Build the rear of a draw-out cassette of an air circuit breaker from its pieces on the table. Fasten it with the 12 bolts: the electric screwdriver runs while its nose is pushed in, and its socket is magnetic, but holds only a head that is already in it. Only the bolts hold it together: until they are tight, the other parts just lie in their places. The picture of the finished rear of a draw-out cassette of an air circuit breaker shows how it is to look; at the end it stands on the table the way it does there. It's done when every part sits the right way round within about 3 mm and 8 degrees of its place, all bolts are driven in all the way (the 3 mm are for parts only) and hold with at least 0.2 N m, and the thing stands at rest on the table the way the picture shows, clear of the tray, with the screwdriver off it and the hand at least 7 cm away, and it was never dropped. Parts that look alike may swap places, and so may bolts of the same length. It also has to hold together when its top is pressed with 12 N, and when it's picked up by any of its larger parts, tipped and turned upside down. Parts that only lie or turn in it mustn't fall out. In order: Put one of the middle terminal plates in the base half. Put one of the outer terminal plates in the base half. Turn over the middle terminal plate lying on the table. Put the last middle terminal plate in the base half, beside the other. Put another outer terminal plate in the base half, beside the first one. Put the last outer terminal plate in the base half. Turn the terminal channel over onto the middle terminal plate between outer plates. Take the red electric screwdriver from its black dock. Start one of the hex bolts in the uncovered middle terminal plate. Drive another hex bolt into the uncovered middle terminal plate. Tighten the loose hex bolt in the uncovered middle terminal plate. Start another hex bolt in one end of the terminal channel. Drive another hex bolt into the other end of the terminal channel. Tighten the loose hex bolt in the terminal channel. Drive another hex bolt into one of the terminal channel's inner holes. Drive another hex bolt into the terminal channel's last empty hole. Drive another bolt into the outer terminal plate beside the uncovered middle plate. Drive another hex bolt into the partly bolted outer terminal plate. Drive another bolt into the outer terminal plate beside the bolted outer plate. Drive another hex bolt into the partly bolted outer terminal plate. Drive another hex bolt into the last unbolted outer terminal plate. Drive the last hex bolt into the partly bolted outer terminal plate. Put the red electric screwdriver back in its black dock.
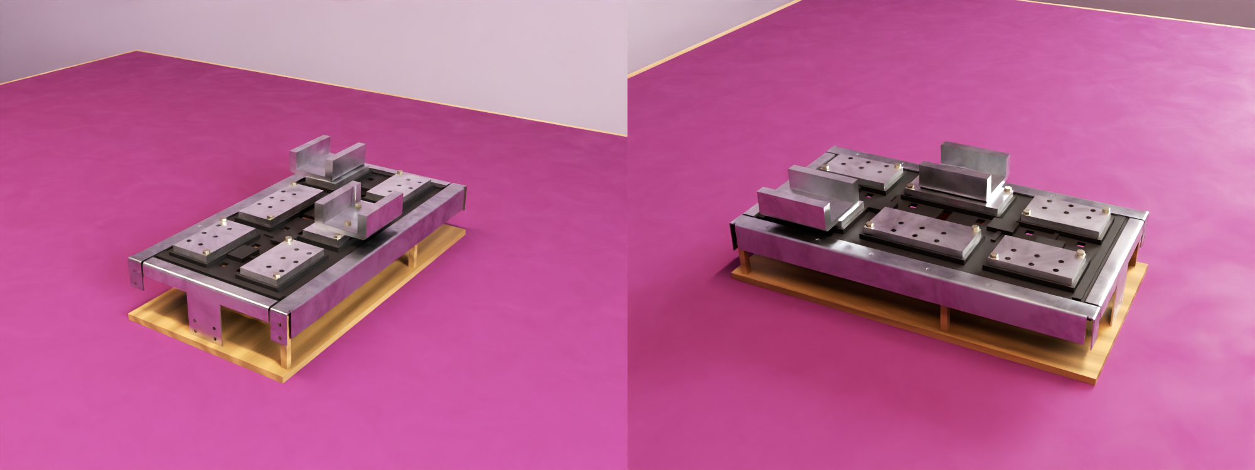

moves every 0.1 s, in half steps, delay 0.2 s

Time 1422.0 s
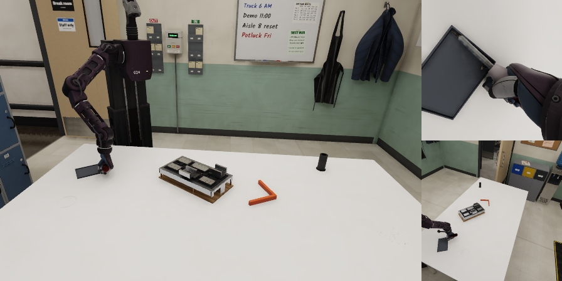C524 R369670511443570457568570522000t530553587i516529560m505528560r493524556l482524554e342573545

hold
R502498501497500503500
R502498500
R502498500495504505500
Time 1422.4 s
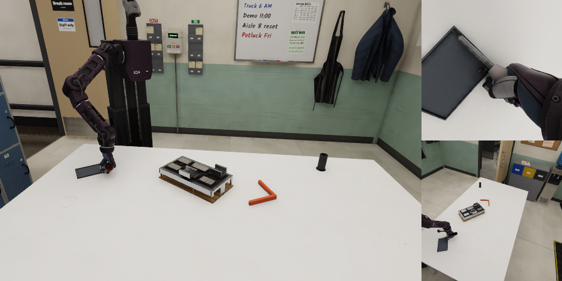C524 R371670512446569452566570527000t530553587i516529560m505528560r493524556l482524554e342573545

R500498500495506512500
R498498500495506514500
R499500502496504511500
R499498504497504507500
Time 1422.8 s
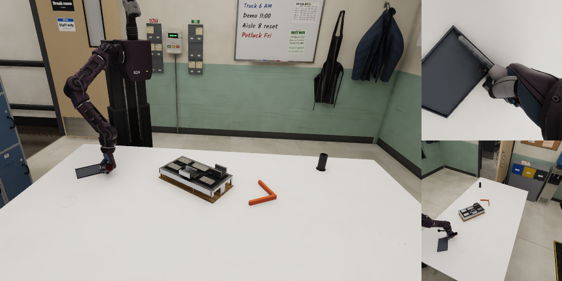C524 R371670511442565452563574524000t530553587i516529560m505528560r493524556l482524554e344574545

R499498504497502505500r498511489
R500498502497502503500
R502498500497502503500
R502498500496504507500
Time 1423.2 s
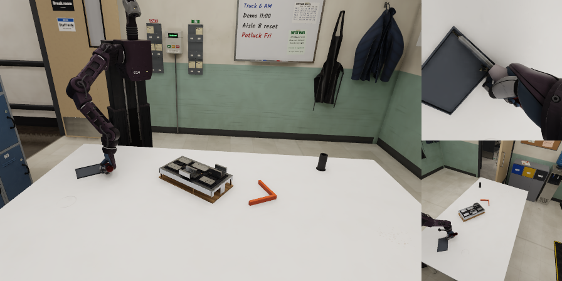C524 R370670511437561452559578522000t530553587i516529560m505528560r493524556l482524554e346575545

R502498500495504512500m500511491
R500498502495504512500
R499496504494504510500
R499496504493504506500
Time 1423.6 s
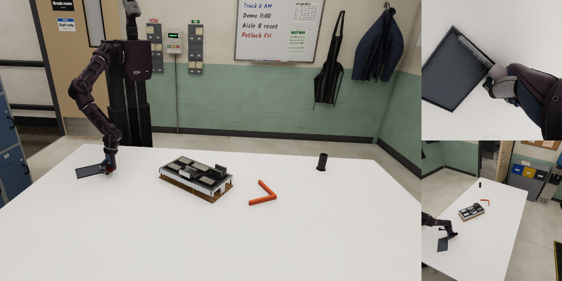C524 R370670511433557452554581520000t530553587i516529560m505528560r492524556l482524554e349576545

R499498504495502505500
R500500502
R502502500499502504500
R502498500497504507500m500510490
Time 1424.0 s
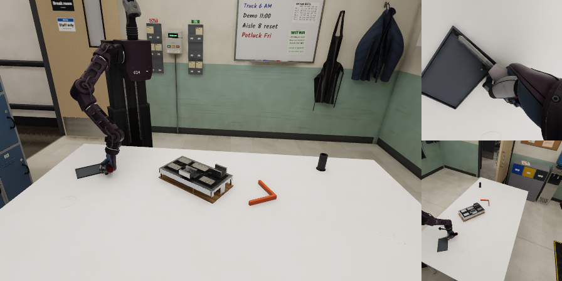C524 R370669511429551452550585517000t530553587i516529560m505528560r492524556l482524554e351576545

R502496500492506510500r499511490l500511484
R500494502490504511500
R499496504492504508500
R499498506495504505500
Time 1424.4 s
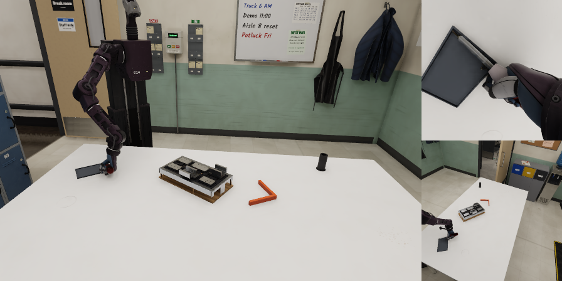C524 R369669511425547453545588515000t530553587i516529560m505528560r492524556l482524554e354578545

R499500506495504505500
R501500504r499511489
R504498501
R502496500493502506500
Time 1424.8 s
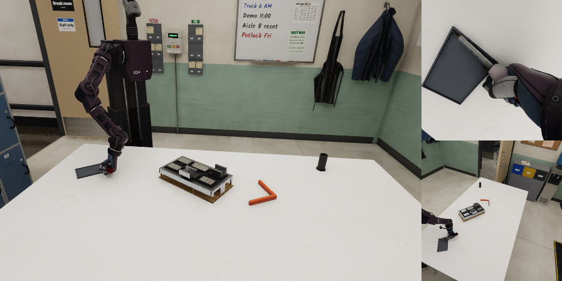C524 R369669511422541453541591512000t530553587i516529560m505528560r492525556l482524554e356579545

R502496500490504511500
R500496502490506511500
R501498504492504508500
R499498506493504506500l499510484
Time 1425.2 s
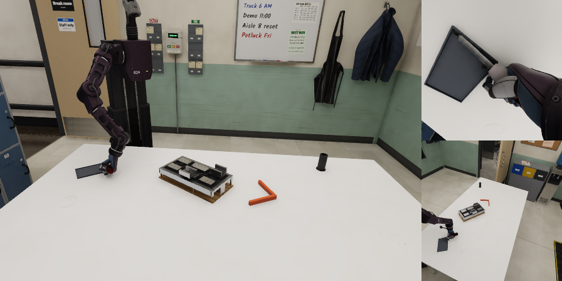C524 R369668511420536453536593509000t530553587i516529560m505528560r493525556l482524554e358580546

R499498506493504506500
R501498506493502504500
R501498506493502504500
hold
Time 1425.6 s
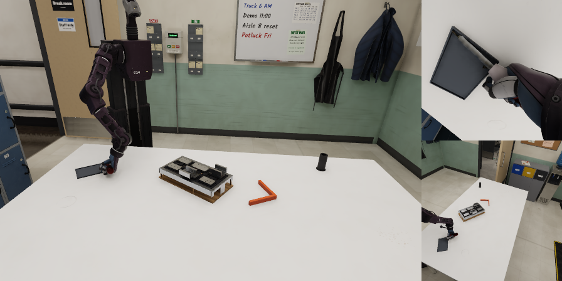C524 R368668511417530454531595506000t530553587i516529560m505528560r493525556l482524554e360581547

R501500504494502501500
hold
hold
Re446572550
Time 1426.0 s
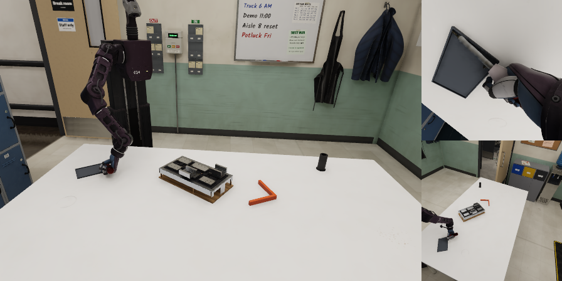C524 R368667511416527454529596504000t530553587i516529560m505528560r493524556l482524554e361581547

hold
Ri502510486
Rm499511490
hold
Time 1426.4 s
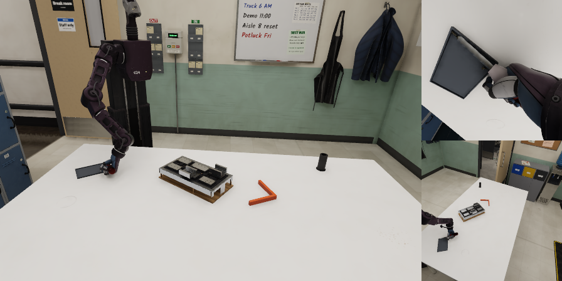C524 R369668511417528452529596506000t530553587i516529560m505527560r493524556l482524554e356588551

hold
hold
hold
hold
hold
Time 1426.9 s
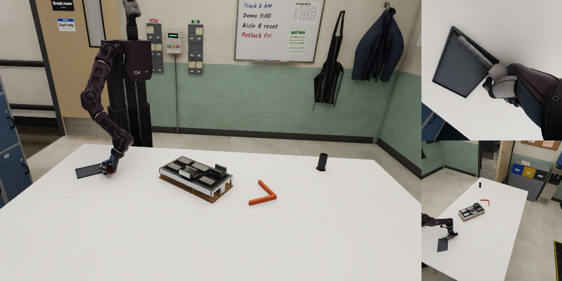C524 R368667511415527454528596503000t530553587i517529560m504528560r493524556l482524554e355590553

hold
Rm500511490
hold
hold
hold
Rl500511484
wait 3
Ri501510487
Rm500511490
hold
R503500505496498499500
R508498508494494499500
R512496509492490502500
R509496510490492502500
R504498509491498504500
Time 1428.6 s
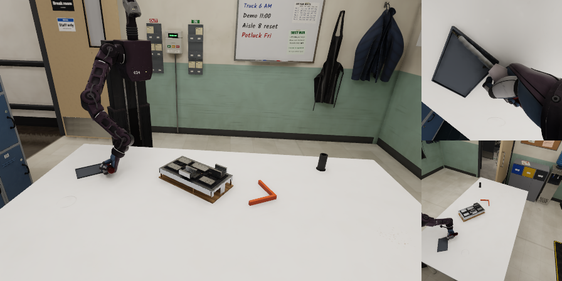C524 R369667512416526451528596503000t530553587i516529560m505528560r493524556l482524554e355590553

R501500506
R505500503
R503498503493502504500
R501496506488504509500
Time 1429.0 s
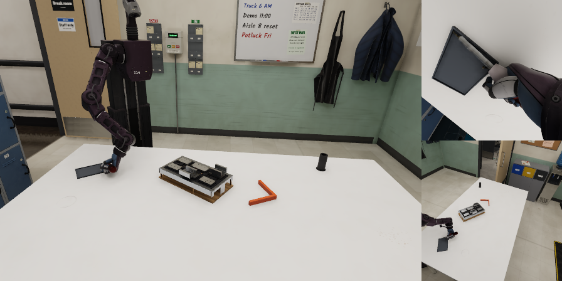C524 R370666512417522449525597501000t530553587i516529560m505528560r493524556l482524554e356591553

R501496506488504511500
R499500506490504509500l499510484
R500500508493504504500
R498498509493504504500
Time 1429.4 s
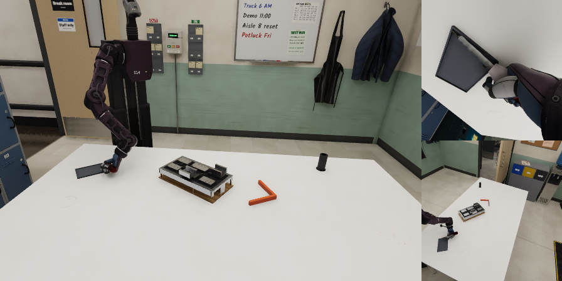C524 R370665512415514449518598497000t530553587i516529560m505528560r493524556l482524554e360589551

R500498508493502504500
R500500508493502504500
R499500506494502501500
hold
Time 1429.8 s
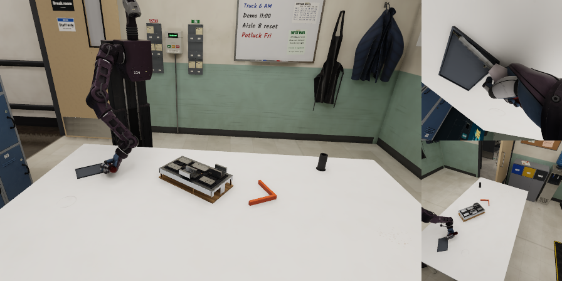C524 R369665512414509450514599494000t530553587i516529560m505528560r493524556l482524554e364587550

hold
hold
Re509494496
hold
hold
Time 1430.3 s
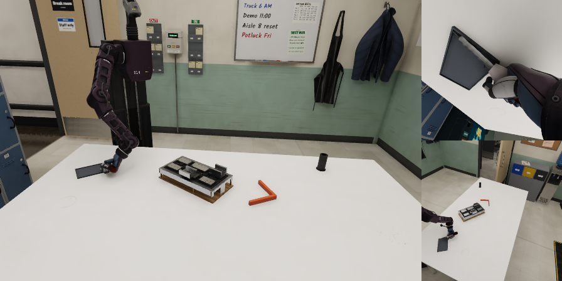C524 R369665512413508451513599493000t530553587i516529560m505528560r493524556l482524554e365587550

R500502508i502510487
hold
Rl500511484
hold
hold
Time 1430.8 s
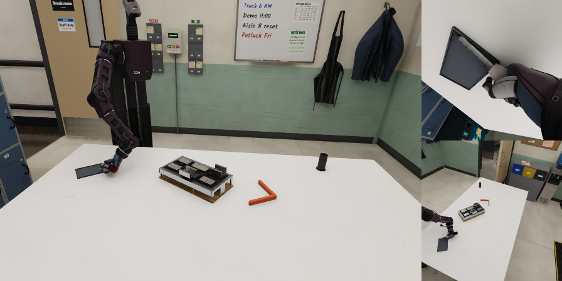C524 R369665512413508451513599493000t530553587i517529560m505528560r493524556l482524554e367586550

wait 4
R501500506
R501496504
R503490503e502488491
R503480503e505478485
R504472501i501509486m500510490e506470480
R502470500r499511489
R502476500e503474485
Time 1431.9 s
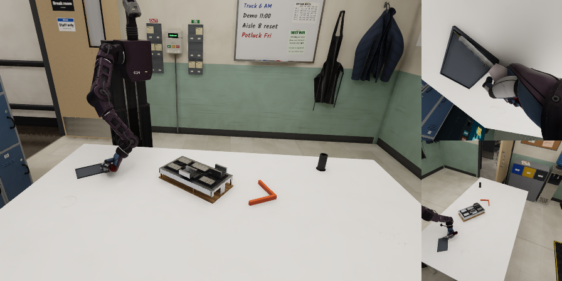C524 R370663512413508451513599492000t530553587i517530560m505528560r493525556l482524554e367584548

R500486500
hold
hold
hold
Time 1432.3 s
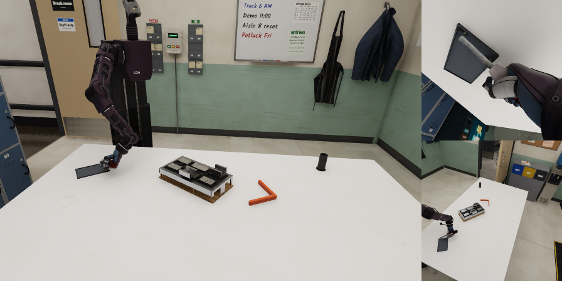C524 R370659512413508450514599492000t530553587i517530560m505528560r493525556l482524554e368579546

hold
Rl499510484
hold
hold
hold
hold
Ri501509485
hold
hold
hold
hold
hold
hold
hold
hold
Rr498511489
hold
hold
hold
Ri500509485
hold
Rl500510483
Ri501509485m499510490r499511489
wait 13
Rm500510490
Rl499510484
hold
hold
R500498502503500495500
R500500498511496485500e485480487
